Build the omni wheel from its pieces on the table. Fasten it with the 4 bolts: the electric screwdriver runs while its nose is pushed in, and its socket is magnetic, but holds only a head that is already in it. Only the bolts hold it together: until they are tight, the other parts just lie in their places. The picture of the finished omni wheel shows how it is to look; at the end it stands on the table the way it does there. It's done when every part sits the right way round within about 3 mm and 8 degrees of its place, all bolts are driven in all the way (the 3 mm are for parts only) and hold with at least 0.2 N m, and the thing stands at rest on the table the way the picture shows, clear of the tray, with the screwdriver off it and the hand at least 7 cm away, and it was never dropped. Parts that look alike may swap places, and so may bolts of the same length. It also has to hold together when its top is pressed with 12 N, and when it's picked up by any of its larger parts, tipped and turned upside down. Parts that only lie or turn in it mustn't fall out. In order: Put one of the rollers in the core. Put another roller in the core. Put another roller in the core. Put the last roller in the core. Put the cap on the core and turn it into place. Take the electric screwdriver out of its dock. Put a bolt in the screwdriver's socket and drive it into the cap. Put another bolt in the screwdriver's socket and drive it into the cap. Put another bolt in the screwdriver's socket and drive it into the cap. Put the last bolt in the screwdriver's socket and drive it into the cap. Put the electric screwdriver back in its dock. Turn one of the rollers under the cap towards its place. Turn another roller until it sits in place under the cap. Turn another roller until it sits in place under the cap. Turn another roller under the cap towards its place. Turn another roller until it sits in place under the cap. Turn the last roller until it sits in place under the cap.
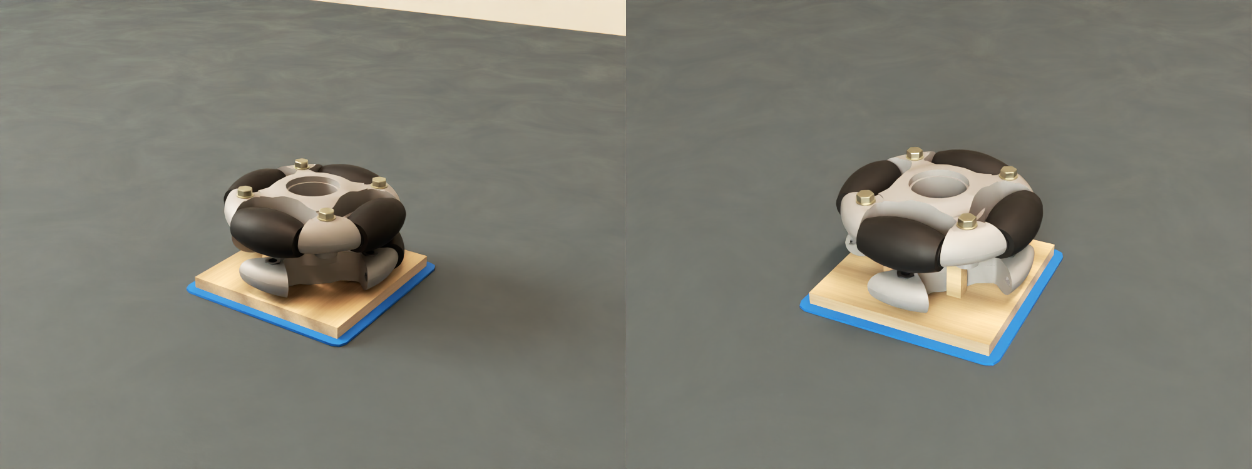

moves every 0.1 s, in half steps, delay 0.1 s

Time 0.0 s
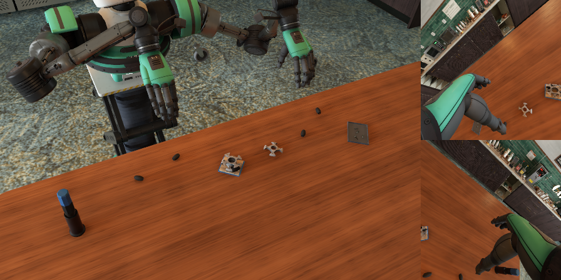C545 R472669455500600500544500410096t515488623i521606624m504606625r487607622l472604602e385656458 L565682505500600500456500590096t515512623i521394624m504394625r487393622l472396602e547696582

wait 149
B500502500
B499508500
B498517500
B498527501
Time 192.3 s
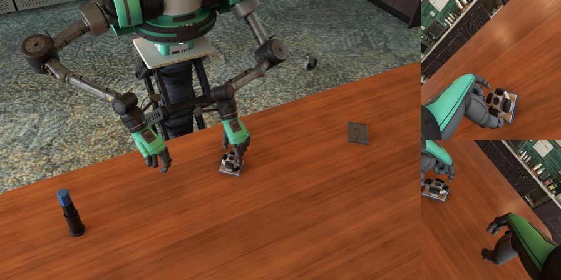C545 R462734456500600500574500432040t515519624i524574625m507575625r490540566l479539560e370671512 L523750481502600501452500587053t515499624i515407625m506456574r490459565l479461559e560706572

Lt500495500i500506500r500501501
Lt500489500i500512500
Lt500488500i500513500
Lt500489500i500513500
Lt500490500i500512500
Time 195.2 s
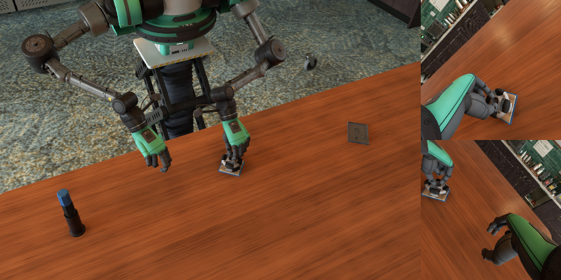C545 R462734456500600500574500432040t515519624i524574625m507575625r490540566l479539560e370671512 L522751481502600501451500587003t515467624i516441625m507456574r490460566l479461560e560706572

hold
L500500500t500504500i499491501
L502484500i499490501
L502462498t500505500i499490501
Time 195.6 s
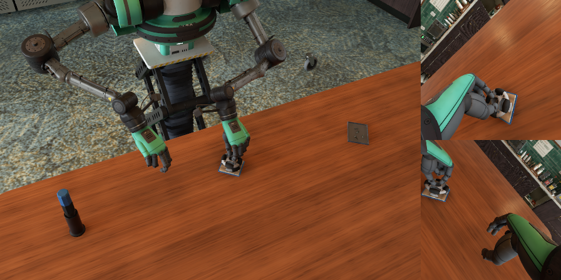C545 R462734456500600500574500432040t515519624i524574625m507575625r490540566l479539560e370671512 L522751481502600501451500587007t515469624i515436626m507456574r490460566l479461560e560706572

L502444500t500508500i500494500e510480487
L500440500t500504500i500500499
L500448500t500508500i500496499
L498464500
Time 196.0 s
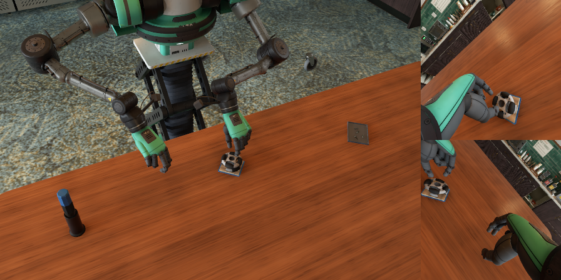C545 R462734456500600500574500432040t515519624i524574625m507575625r490540566l479539560e370671512 L523740481502600501451500587017t515475624i515430625m507456574r490460566l479461560e562703570

L498482500
hold
hold
hold
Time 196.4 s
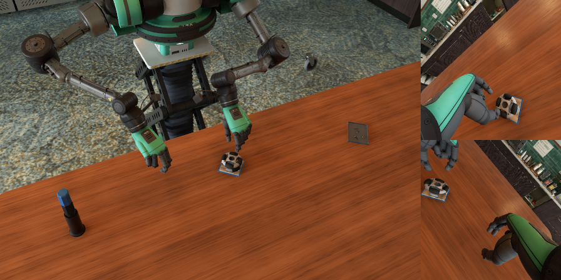C545 R462734456500600500574500432040t515519624i524574625m507575625r490540566l479539560e370671512 L522736481502600501452500587024t515480624i515426625m507456574r490460566l479461560e562702569

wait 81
R504500503501502496500
R513500510507502489500
R524500515510500481500
R533496518512502472500
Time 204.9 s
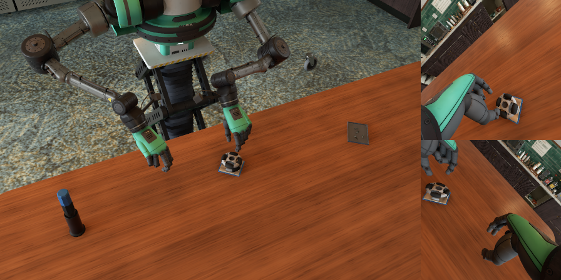C545 R465734458507600504573497432040t515519624i524574625m507575625r490540566l479539560e369672512 L522736481502600501452500587024t515480624i515426625m507456574r490460566l479461560e562702569

R537492521515504464500
R541486523516508456500
R543478519518512449500
R539468509521516445500
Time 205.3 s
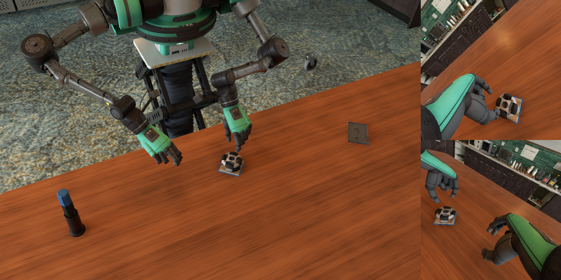C545 R475731463538592514566484427040t515519624i524574625m507575625r490540566l479539560e368672514 L522736481502600501452500587024t515480624i515426625m507456574r490460566l479461560e562702569

R532460496522524441500
R520454483522532437500
R504450467520540435500
R483452450518548435500
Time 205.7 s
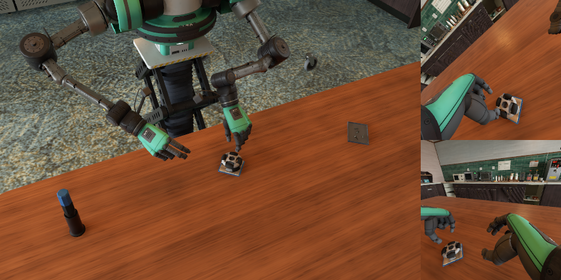C545 R480720459577563513538472412040t515519624i524574625m507575625r490540566l479539560e366672516 L522736481502600501452500587024t515480624i515426625m507456574r490460566l479461560e562702569

R459458437518556439500
R434468426517562443500
R409480423513568448500
R387496426512572456500e490504515
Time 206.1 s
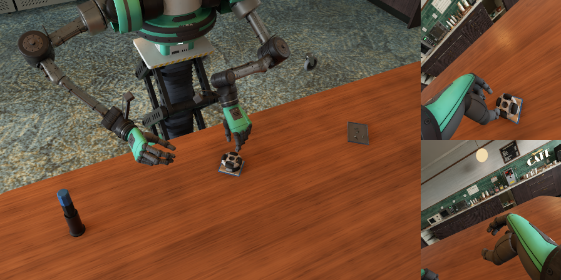C545 R468712443594526479485478404040t515519624i524574625m507575625r490540566l479539560e364671519 L522736481502600501452500587024t515480624i515426625m507456574r490460566l479461560e562702569

R370510434511574464500
R360522448510574470500
R356526464509574477500
R358532482508570485500
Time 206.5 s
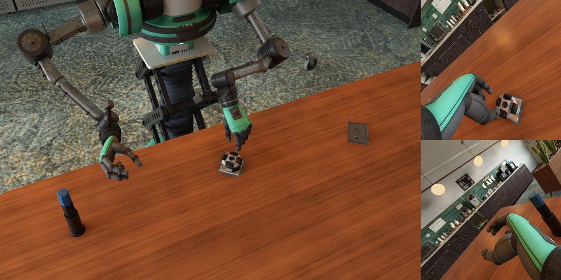C545 R438715430575510434435494425040t515519624i524574625m507575625r490540566l479539560e362671521 L522736481502600501452500587024t515480624i515426625m507456574r490460566l479461560e562702569

R369532497507566491500
R380532508505558495500
R395528516504550497500
R414522517504542499500
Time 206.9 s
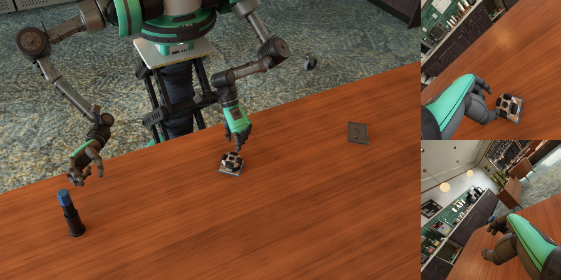C545 R411721430541510410409500458040t515519624i524574625m507575625r490540566l479539560e361670522 L522736481502600501452500587024t515480624i515426625m507456574r490460566l479461560e562702569

R436516518504534501500
R457510514502522502500
R479504509500512502500
R492502503
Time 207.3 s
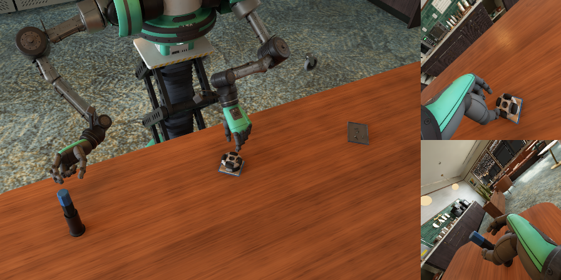C545 R400724433525512404403499475040t515519624i524574625m507575625r490540566l479539560e361670523 L522736481502600501452500587024t515480624i515426625m507456574r490460566l479461560e562702569

hold
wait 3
Rt501500500i500502500
Rt512507501i502517500m500508502r500499503
Rt539525494i505535496m500532503r500501522l500499510
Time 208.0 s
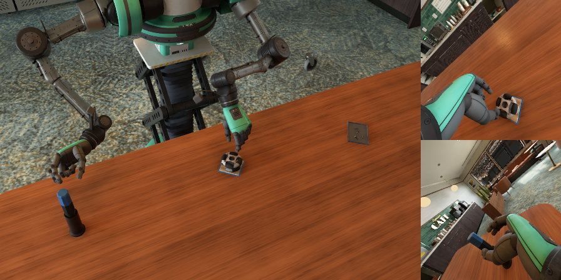C545 R399724433524512404403499476041t515519624i524575625m507575625r490540566l479539560e361670523 L522736481502600501452500587024t515480624i515426625m507456574r490460566l479461560e562702569

Rt551546479i508559478m500556494r495533551l494512535
Rt539561463i508550475m499568475r489585542l481551543
Rt516549466i506535473m499550471r488601509l472583513
Rt502526480i503515484r492575480l476572489
